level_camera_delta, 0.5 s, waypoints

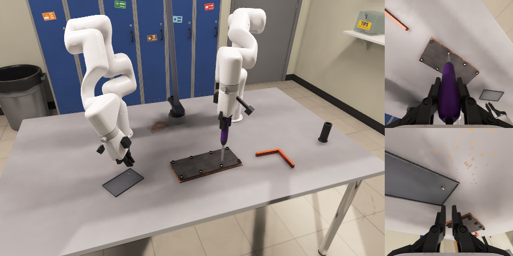R -257 735 891, 36 93 8, 18 -15 97, 11. L 148 565 941, 0 100 -1, -52 -1 -86, 30. Camera 816, 1 54 84, 100 -2 0

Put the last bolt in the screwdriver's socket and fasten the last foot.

R502521500485464499500 L500499500500500500470
